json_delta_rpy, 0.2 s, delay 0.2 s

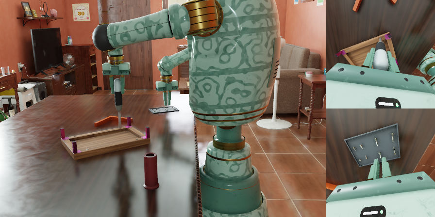R 408 -390 48, -1 1 -100, -79 -61 0, 10. L 481 8 193, 0 -1 -100, -95 -30 0, 32. Base. Camera -227 1250 483, 36 -90 -26, -93 -37 -3

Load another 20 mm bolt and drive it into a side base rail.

{"right": {"position": {"x": -1.0, "y": 0.1, "z": -14.0}}, "left": {"position": {"x": 0.3, "y": 0.1, "z": -0.5}, "grip": 0.20}}
